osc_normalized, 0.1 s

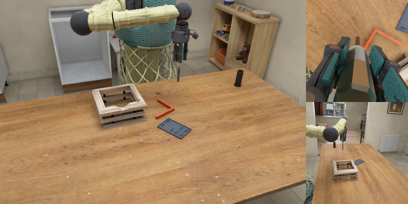R 661 -156 291, 0 2 -100, 42 -91 -2, 31. Base. Camera 1705 -862 816, -74 39 -54, 46 89 1

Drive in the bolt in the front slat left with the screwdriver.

[0.010, -0.145, -0.002, -0.003, -0.006, -0.022, 0.99, 0.000, 0.000, 0.000]
